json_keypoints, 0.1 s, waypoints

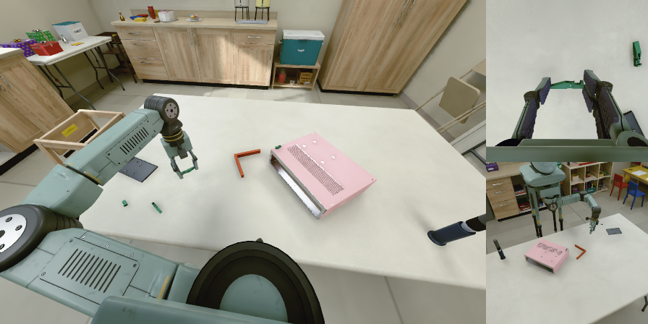R 597 279 85, -9 -7 -99, -64 76 0, 54. Base. Camera 234 11 578, 65 9 -75, 13 -99 0
{"arm": {"points": [607.7, 287.5, 203.8, 621.0, 250.8, 84.5, 573.3, 307.3, 84.7]}, "base": [0.0, 0.0, 0.000]}

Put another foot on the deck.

{"arm": {"points": [603.6, 265.8, 244.2, 613.7, 230.0, 125.0, 569.4, 282.8, 125.4]}, "base": [0.8, 0.1, 0.000]}
